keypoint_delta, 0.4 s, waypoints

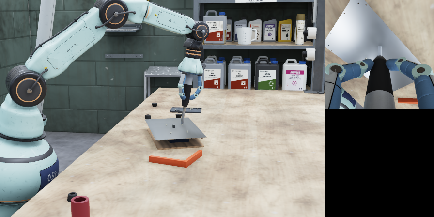R 88 329 1746, -16 99 -3, 41 3 -91, 24, tips 0 -19 146, 16 10 145, -18 11 146. Base. Camera 1244, 0 21 98, 100 1 0

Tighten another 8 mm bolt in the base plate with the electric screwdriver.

R473505532533506454521495481t497527484i472483480m534476471 B500500500
